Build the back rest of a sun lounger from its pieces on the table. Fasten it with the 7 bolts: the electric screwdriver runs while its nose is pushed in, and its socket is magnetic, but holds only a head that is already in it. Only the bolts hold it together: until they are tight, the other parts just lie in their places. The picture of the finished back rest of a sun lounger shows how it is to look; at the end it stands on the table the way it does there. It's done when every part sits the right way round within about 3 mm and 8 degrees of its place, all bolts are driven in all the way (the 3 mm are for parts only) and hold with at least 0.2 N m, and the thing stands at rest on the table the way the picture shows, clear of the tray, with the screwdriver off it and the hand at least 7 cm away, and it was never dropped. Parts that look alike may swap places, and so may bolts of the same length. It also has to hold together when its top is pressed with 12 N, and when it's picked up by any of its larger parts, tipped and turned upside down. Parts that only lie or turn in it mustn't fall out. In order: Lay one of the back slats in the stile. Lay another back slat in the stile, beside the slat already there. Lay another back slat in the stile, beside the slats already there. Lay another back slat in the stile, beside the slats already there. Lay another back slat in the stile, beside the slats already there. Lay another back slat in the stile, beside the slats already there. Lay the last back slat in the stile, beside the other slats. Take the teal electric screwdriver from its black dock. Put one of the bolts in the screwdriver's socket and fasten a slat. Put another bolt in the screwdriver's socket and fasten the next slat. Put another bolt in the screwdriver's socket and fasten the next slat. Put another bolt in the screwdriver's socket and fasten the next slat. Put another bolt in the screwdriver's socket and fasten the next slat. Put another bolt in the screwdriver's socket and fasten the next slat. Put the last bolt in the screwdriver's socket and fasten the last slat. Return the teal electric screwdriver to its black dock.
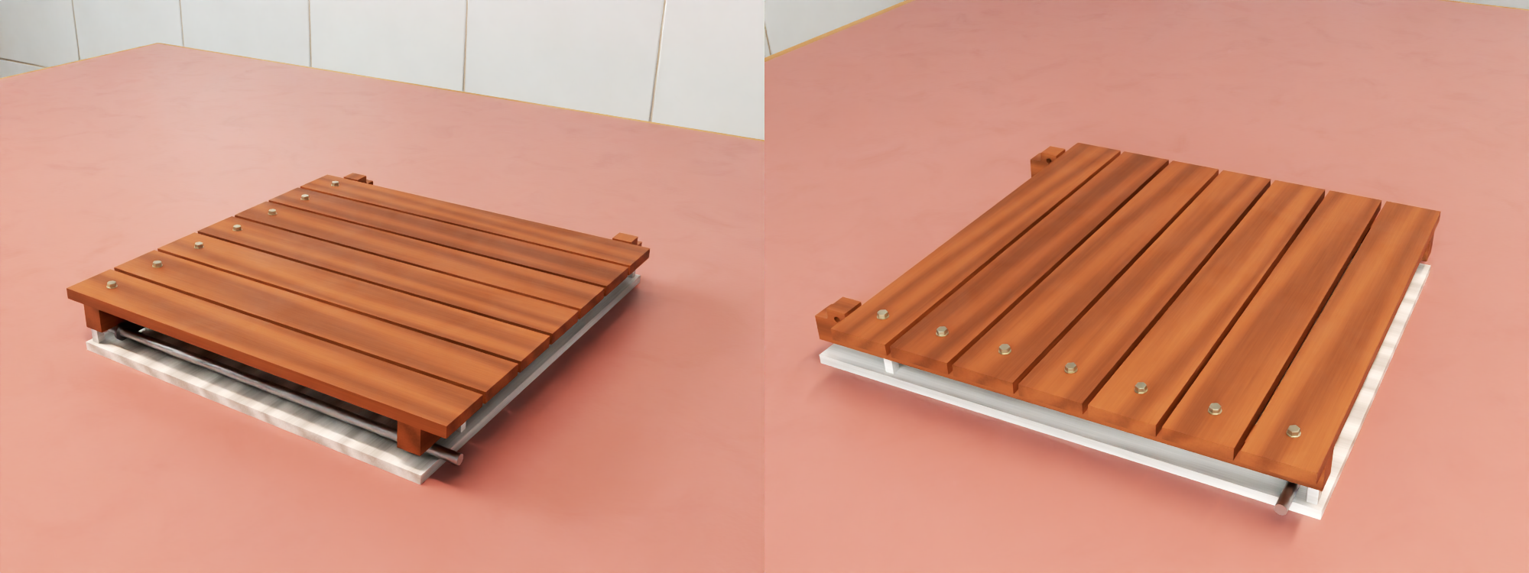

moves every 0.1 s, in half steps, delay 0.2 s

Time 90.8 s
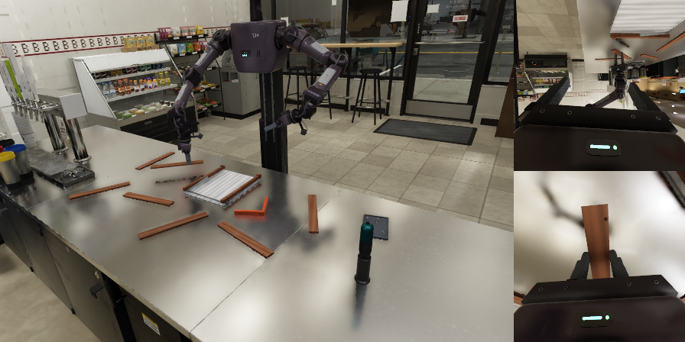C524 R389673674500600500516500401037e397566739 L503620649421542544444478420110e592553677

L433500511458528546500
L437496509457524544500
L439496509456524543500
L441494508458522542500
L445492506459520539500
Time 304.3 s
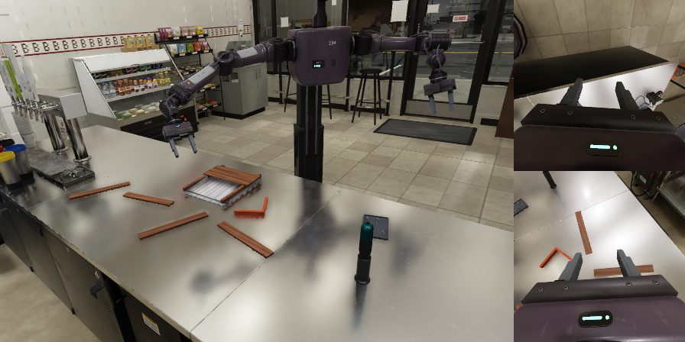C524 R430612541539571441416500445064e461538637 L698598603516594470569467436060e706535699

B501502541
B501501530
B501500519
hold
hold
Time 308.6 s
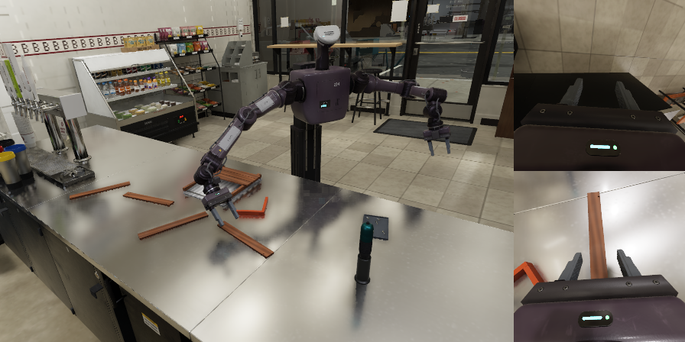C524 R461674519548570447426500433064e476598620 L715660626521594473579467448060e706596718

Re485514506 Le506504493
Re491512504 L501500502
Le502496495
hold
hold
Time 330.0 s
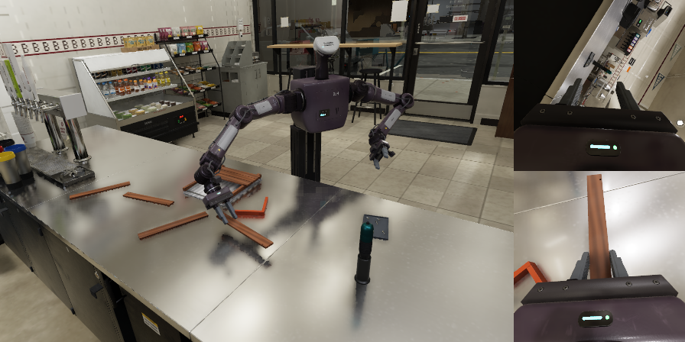C524 R462673520548571448426500432036e472596622 L639661614481516403539411477062e703616725

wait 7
R501490504 L501492504
R501476504e502480499 L501478504e498480501
R501458504e503464497 L501464502e497462499
R502450506e503454497 L501456502e499452496
R504450505e502454499 L501454504e499452496
R504456505e502460499 L501460504e497458499
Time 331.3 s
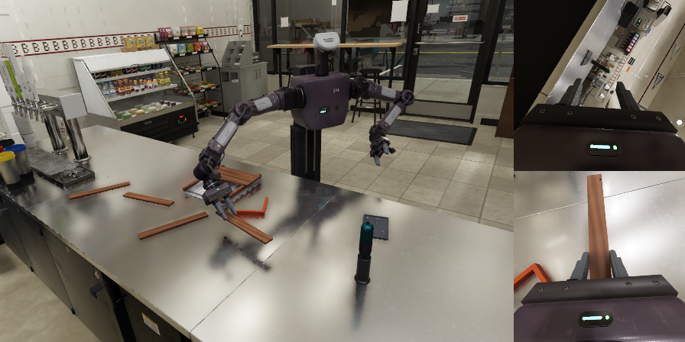C524 R462666520548571448426500432036e472589622 L639654614481516403539411477062e703609725

R501470504 L501472502
R501486504
hold
hold
hold
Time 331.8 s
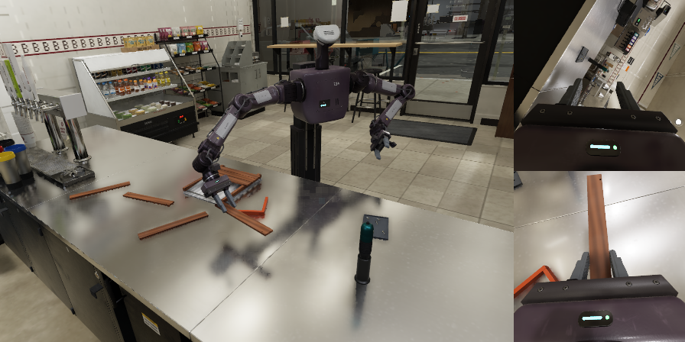C524 R462660520548571448426500432036e472583622 L639648614481516403539411477062e703603725

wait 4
B499499497
B494495487
B488490472
B482486458
B477482447
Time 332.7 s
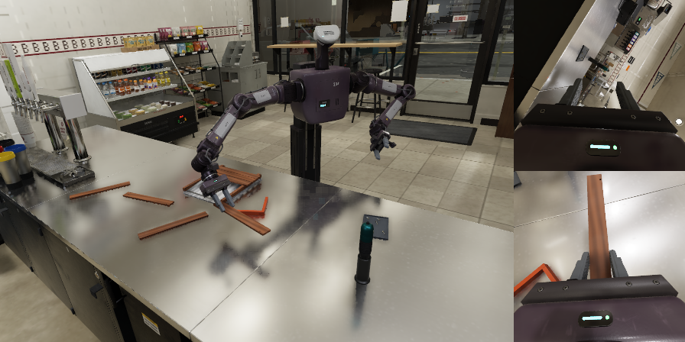C524 R452660526545571446424500435036e465583628 L633648612477516404538411475062e701603721

B473479439
B471477433
B470477429
B470477429
B471478433
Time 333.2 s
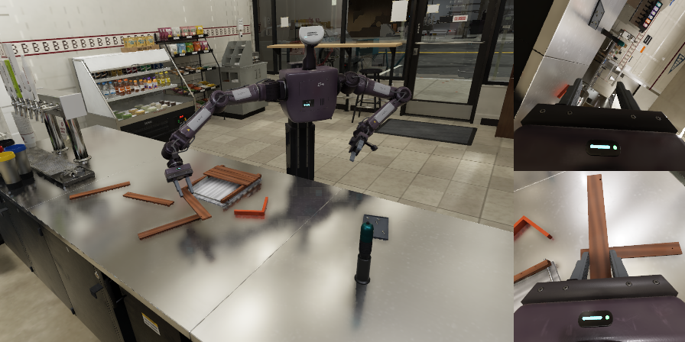C524 R401660565533571438412500453036e433583666 L596648611457517411532411468062e684603701

B474480440
B478483449
B483487460
B489491474
B495496488
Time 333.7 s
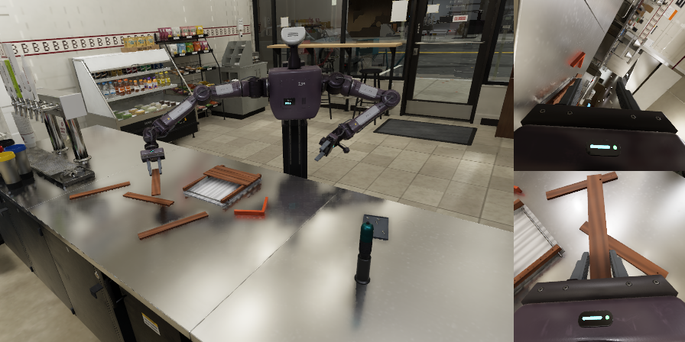C524 R357660619518571431403500475036e413583707 L557648619438516423524411462062e666603686

B499496492
B499491483
B497483469
B494476455
B492470444
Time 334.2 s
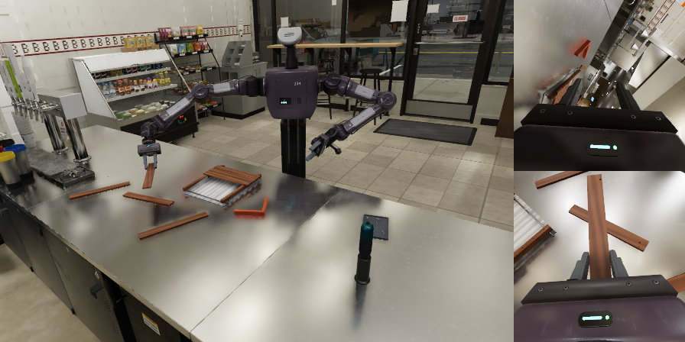C524 R347659634513571431402500481036e407583719 L547648620433516428521411460062e657603680

B491466436
B490464431
B490463429
B490464431
B491466435
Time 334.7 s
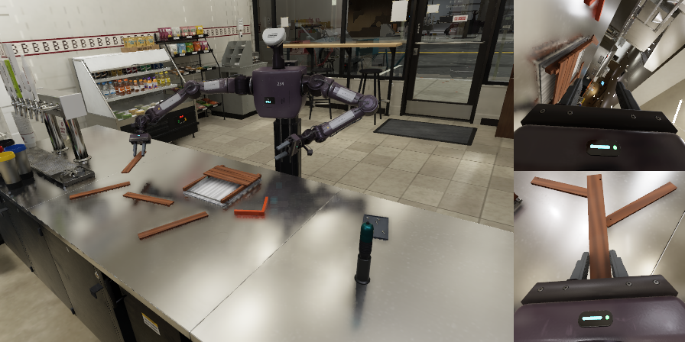C524 R311660692497571429400500505036e390583761 L502648631418517446511411456062e623603662

B492470442
B494475451
B496481464
B497489478
B499496492
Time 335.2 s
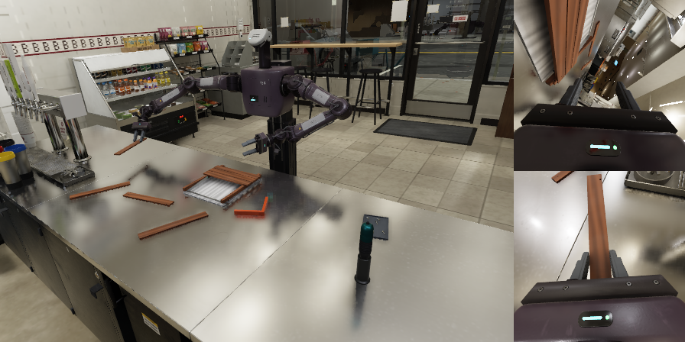C524 R290660755480571432404500528036e383583799 L462648652407516466501411455062e592603654

hold
hold
hold
hold
hold
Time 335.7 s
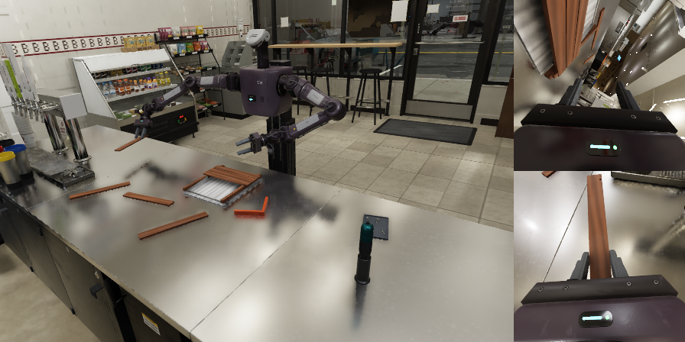C524 R290660758479571433404500529036e383583801 L461648652407516468500411455062e589603654

hold
hold
hold
hold
hold
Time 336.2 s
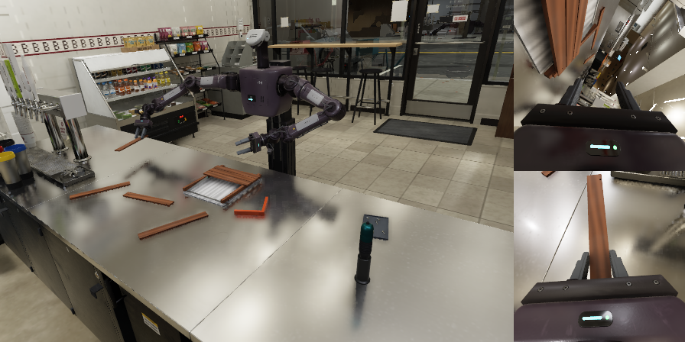C524 R290660759479571432404500529036e383583801 L460648653407516468500411455062e589603654

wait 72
R510496498499500498500
R522496491500500494500
R541492480502500489500
R560490466504498481500
R578490457503496475500
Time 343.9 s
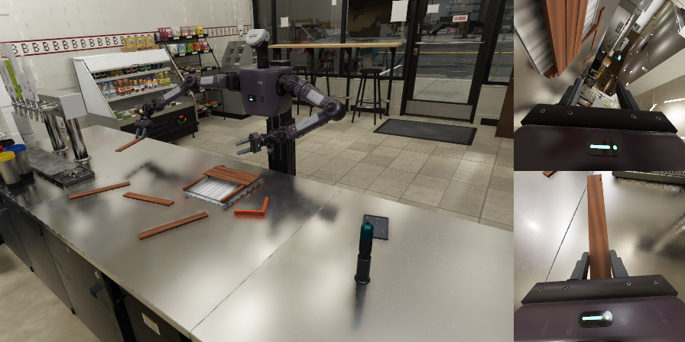C524 R294660756483572433405505530036e385580805 L460648653407516468500411455062e589603654

R590492450504496471500
R595490446505498468500e502500506
R598488447506498466500
R604490447507496463500e499508498
R599488447506496466500
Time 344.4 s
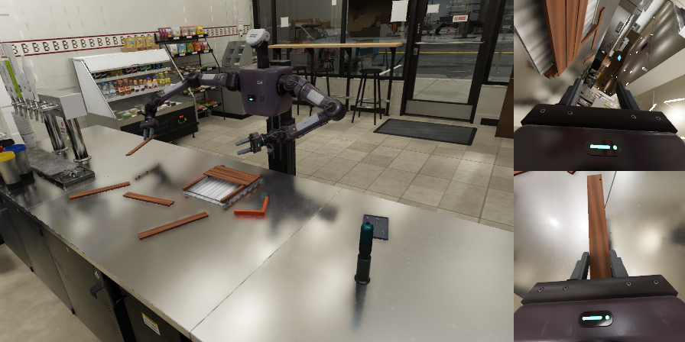C524 R314658744501576435408526528036e386578809 L460648653407516468500411455062e589602653

R594486449505498468500
R593486447505498468500
R596492448507498467500
R596492448507496467500
R594490449507496467500
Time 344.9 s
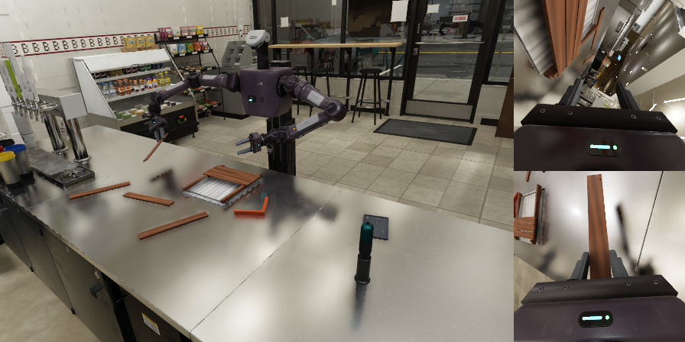C524 R340656729527575439420552528036e386578808 L460648653407516468500411455062e590604654

R592486449507498467500
R593484447506498470500
R592484449506496470500
R592484449507496469500
R592486449507496469500
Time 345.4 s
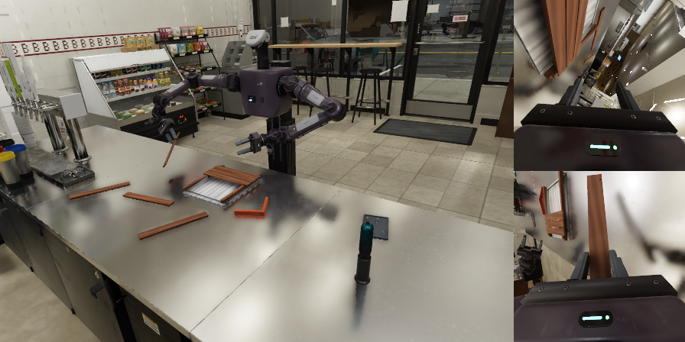C524 R368653712553565446440574530036e384578803 L460648653407516468500411455062e590604654

R592486449507496469500
R592486449507498469500
R590486450507496469500
R589484448507496469500
R589484448507496469500
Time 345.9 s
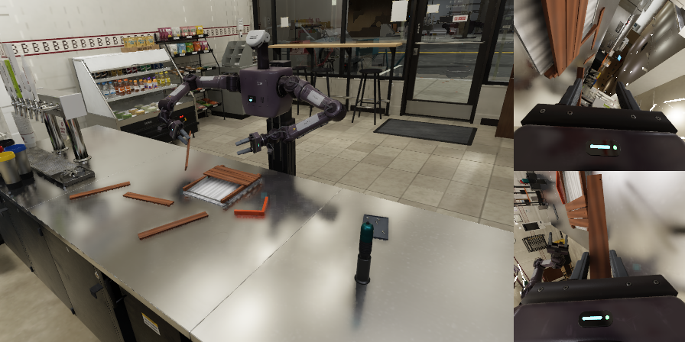C524 R391650699571552452461585535036e381581794 L460648653407516468500411455062e590604654

R590486450508496471500
R590486450508496471500
R588486451508496471500
R581486454508496471500
R568488459508496476500
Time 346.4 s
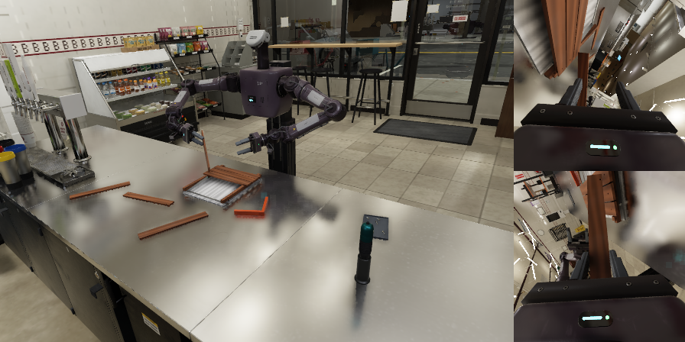C524 R418646682586531460487590541036e380589783 L460648653407516468500411455062e590604654

R550490470504496483500
R534492483502498489500
R518494491
hold
R501498502
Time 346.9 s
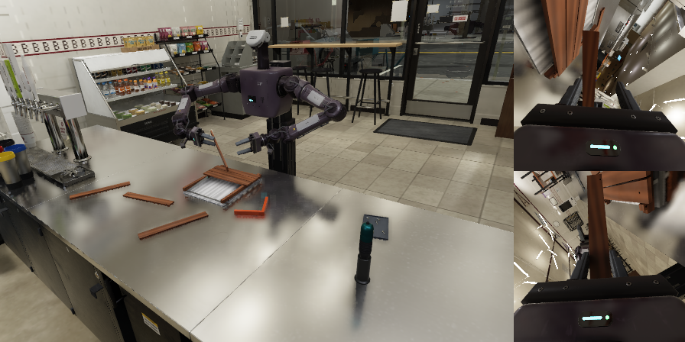C524 R430644675591519464500589545036e381596776 L461648653407516468500411455062e590604654

hold
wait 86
L501498502500500500503
L498502501
L491506499500500500496
L481510495
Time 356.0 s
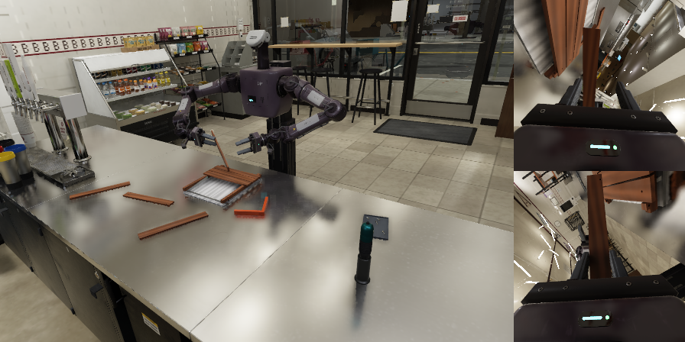C524 R430644674591519464500589545036e381596776 L460648653407517468500411455065e589604653

L472516489500500500489
L465522488
L458526486
R501498502499500498500 L458526486
L463520487500502500500
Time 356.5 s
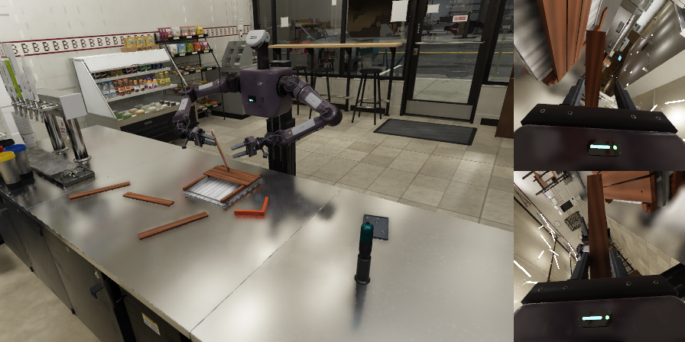C524 R430644674591519464500589545036e381596776 L451654650407516468500411455054e582611651

L470512490
L478508493500500500503
L489504498
L493502498
L497500499500500500495
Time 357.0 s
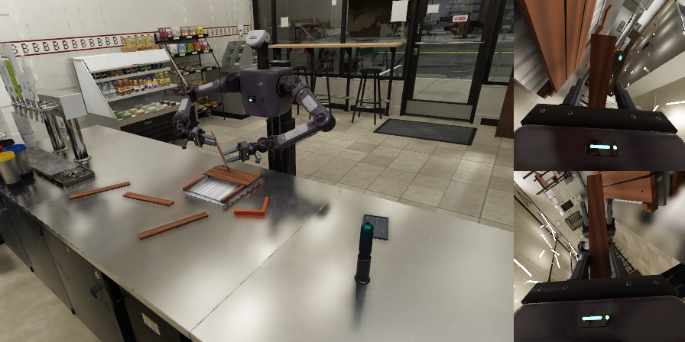C524 R430644674591518464500589545036e381596776 L444657647407516468500411454057e575615650

hold
L503498501
L501498502498500501460
hold
L501500502500500500460
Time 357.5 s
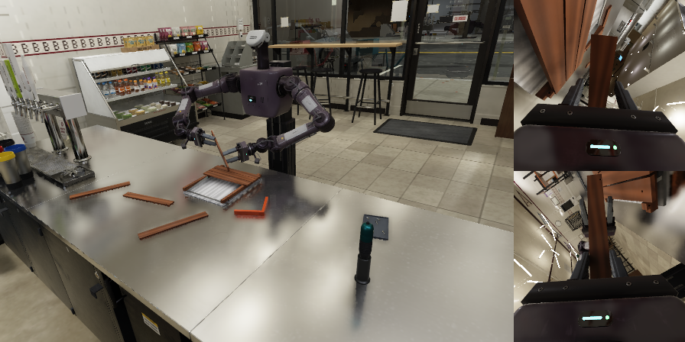C524 R430644674591518464500589545036e381596776 L443657646407516468500411455042e574616649

hold
L503498501
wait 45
R503498501501500502524
hold
R501500502500500500500
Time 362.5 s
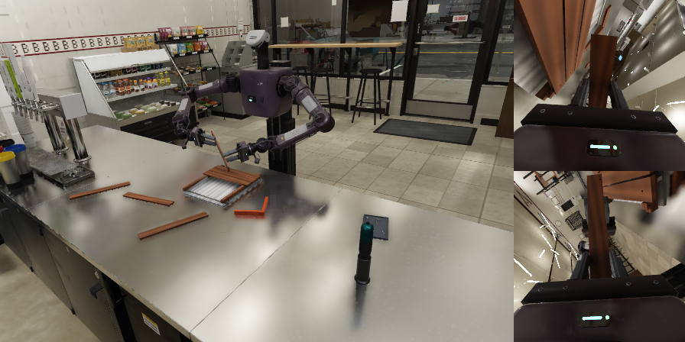C524 R430643674591518464500589545036e381596776 L443658646406516468500411455036e575616650

hold
hold
hold
hold
hold
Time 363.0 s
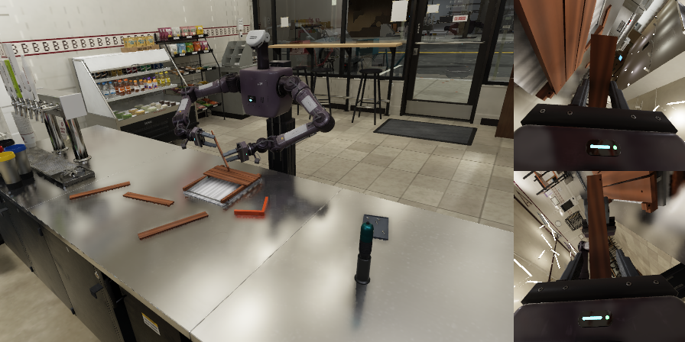C524 R430644674591518464500589545060e381596776 L443658647407516468500411455036e575616649

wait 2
R499498503
R491496505
R482494509
R467492515
R453492523501500504500 L502500499502500499500
R441496529503502514500 L502502495503500492500
R431502531505502524500 L503506486509500484500
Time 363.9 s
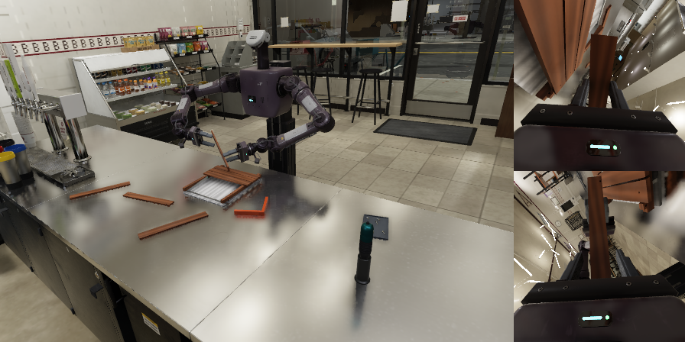C524 R424642677591519464500589545060e380594778 L443658646407516468500411455036e575615649

R426514535508504538500 L504510473517500472500
R422522537511506550500 L508516460522500462500e501444476
R421526539513506555500 L514518452524500452500e484430465
R417530541514506559500 L517520449528498446500e463426459
R413532542514506563500 L519522443530496444500e441434458
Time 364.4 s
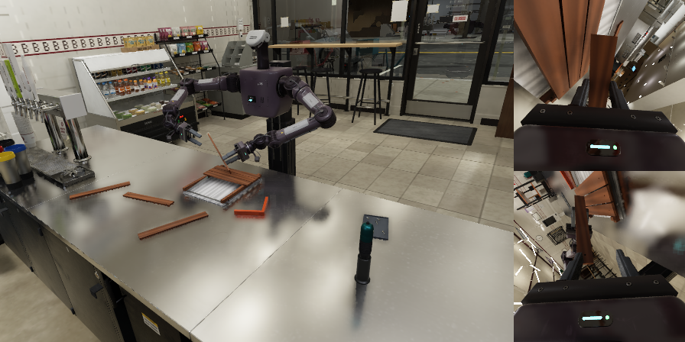C524 R401647687575554462470579554060e380580783 L444661638416548473475423442036e575603644

R410530545514506565500 L522522440530496439500
R405528548514508565500 L524520439529496437500
R402526546513508566500 L523518444530494439500
R408524544512508564500e505486518 L521514449527494442500e369466482
R415520541512508560500 L519512454526496445500e357454495
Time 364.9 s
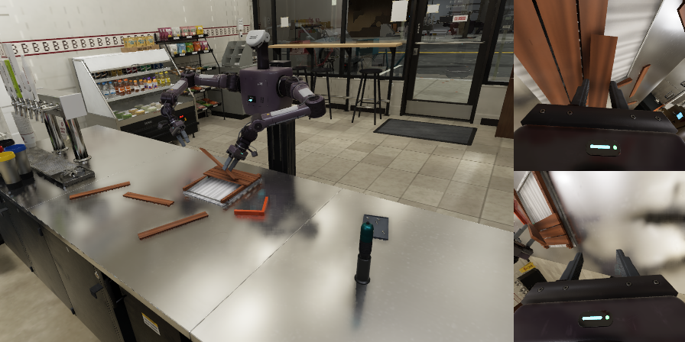C524 R375655700527591468437542565060e381572791 L450667620457590489446465424036e553591635

R425514538510508554500e502502510 L516510459522496451500e354452511
R436512533509506546500 L516504464518496457500e356464528
R447506525506504538500 L513502473515496466500e365478539
R463508521505504528500e497502499 L512502480510496475500
R480500510503502518500 L506498487503500486500
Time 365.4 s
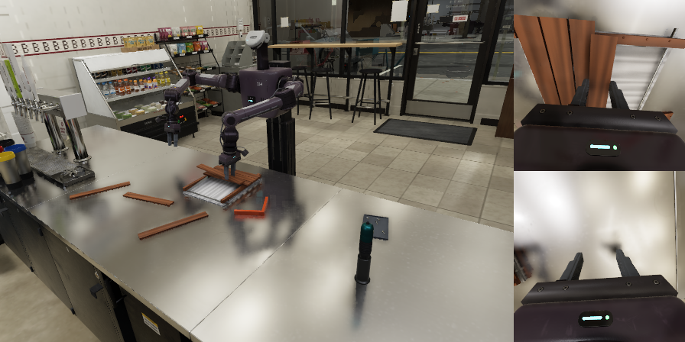C524 R357660709485596477430506572060e382573796 L454670610497600506442503418036e517580640

hold
R502496499 L504500500500500500500
hold
hold
hold
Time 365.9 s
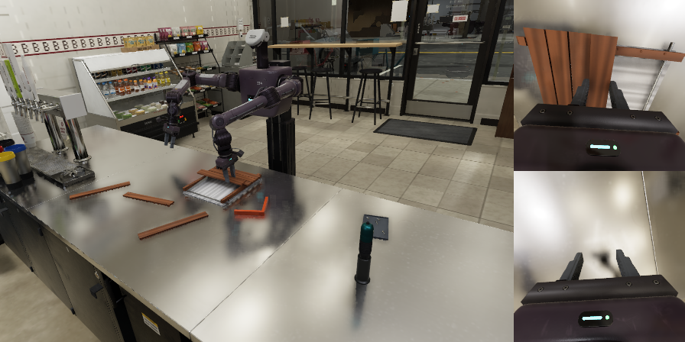C524 R352660711474594479431497573060e382573796 L454670607506599509444511418036e508581644

hold
hold
hold
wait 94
L506500504e491498505
Re500500494 L506504504
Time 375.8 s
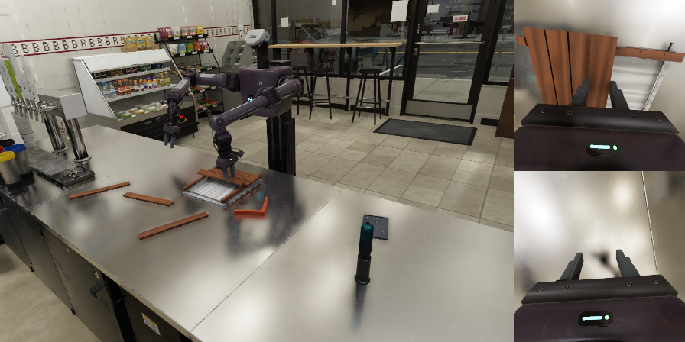C524 R352660711474594479431497573060e382573796 L454670607506599509444511418036e508581644

L505510502e491502505
L505514502
L503510501
L508516503
L505512502501500502500
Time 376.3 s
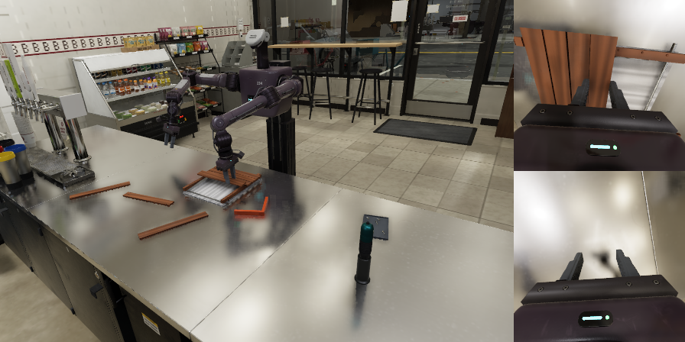C524 R352660711474594479431497573060e382573796 L454673607506599509444511418036e507581644

L505508502
L505504502
hold
L503500503
hold
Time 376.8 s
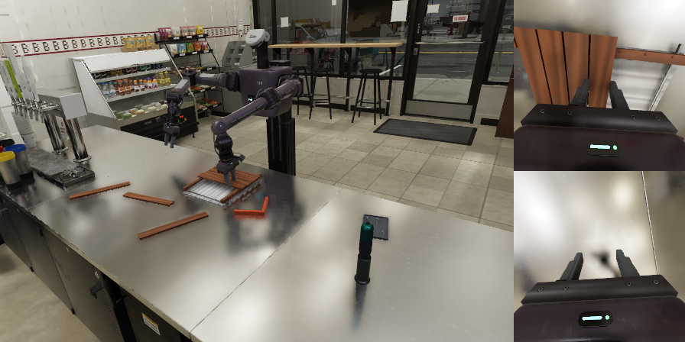C524 R352660711474594479431497573060e382573796 L455676607506599509444511418036e507582644

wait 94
L505498502500500500514
L505498502500500500508
hold
hold
hold
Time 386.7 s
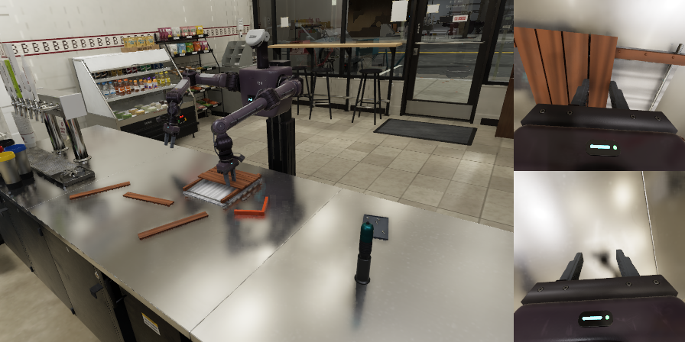C524 R352660711474594479431497573060e382573796 L455676607506599509444511418042e507582644

hold
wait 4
L503496503
L503492503
L505484502500500500505
L505474502
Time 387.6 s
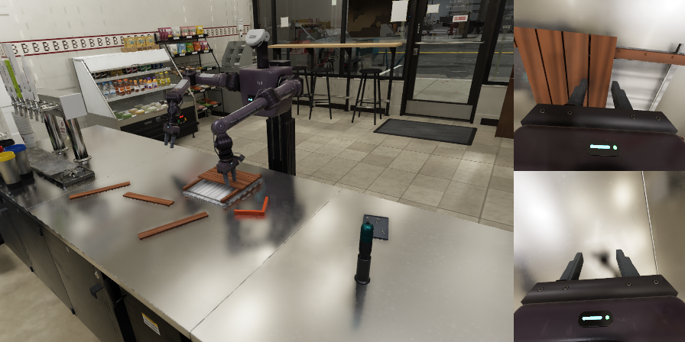C524 R352660711474594479431497573060e382573796 L454675607506599509444511418044e507582644

L503466503500500500512
L503462503
L503464503501500502509
L504472505e501480502
L506484504500500500500
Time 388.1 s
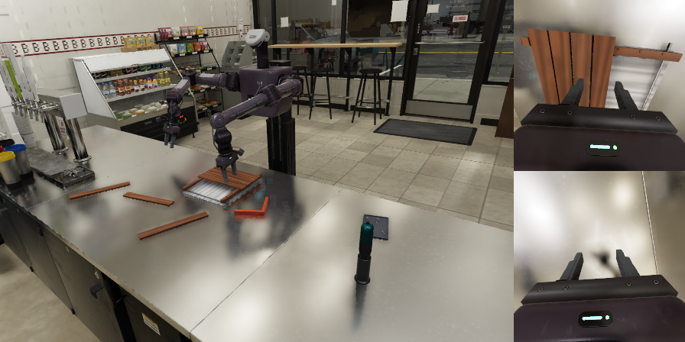C524 R352660711474594479431497573060e382573796 L454666607506599509444511418060e509577643

L505492502
hold
hold
hold
hold
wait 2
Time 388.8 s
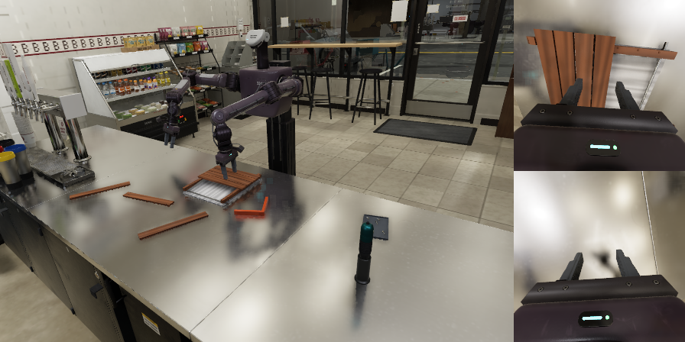C524 R352660711474594479431497573060e382573796 L454664607506599509444511418060e509574643

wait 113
L510500498498502501500
L519500495499506503500
L534498487498512505500
L548498479495520510500
L564498471492528514500
L581498465489534515500
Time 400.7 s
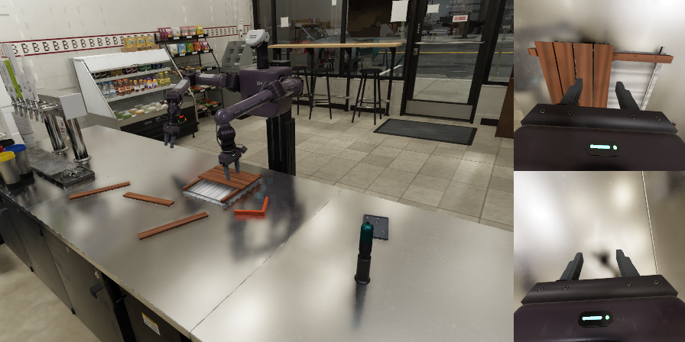C524 R352660711474594479431497573060e382573796 L461665604502600507436507424060e519572639

L586498462488536513500e600482487
L585498460488538513500
L585498460486538514504
L585498460484536513500e598510505
L587496460483538511500
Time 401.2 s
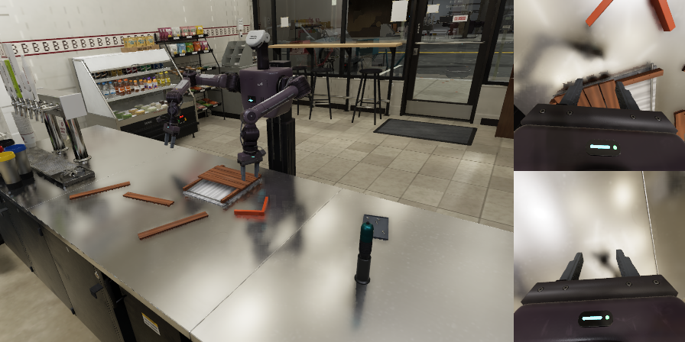C524 R352660711474594479431497573060e382574796 L483664593489599496414489451060e549568636

L587498460483538511500e586516516
L587498460482536509500
L587498460482536509500e574524525
L587498460479538508500
L587498460477536507500
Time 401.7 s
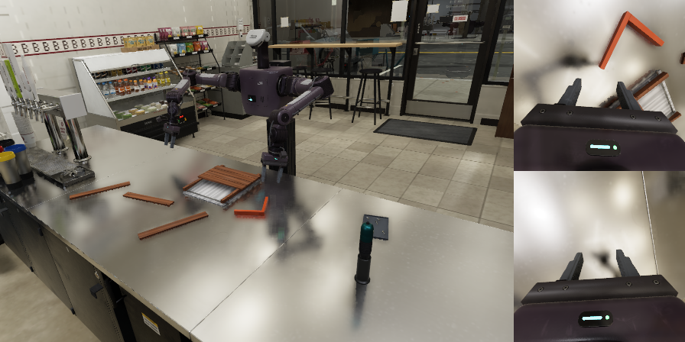C524 R352660711474594479431497573060e382573796 L507664581476596486404474487064e574573641

L583496459477536507503
L585496460477536507500e548524529
L586494462476534505500
L584496463475534503500
L582494462474534504496
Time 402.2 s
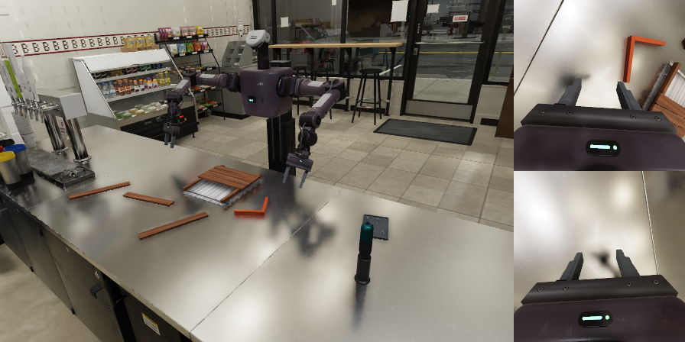C524 R353660711474594479431497573060e382574796 L531663569464590476408470526067e590579650

L585494460471532503500
L585494460471532503500
L585494460470532501506
L585494460470530501500
L584494461470530501500
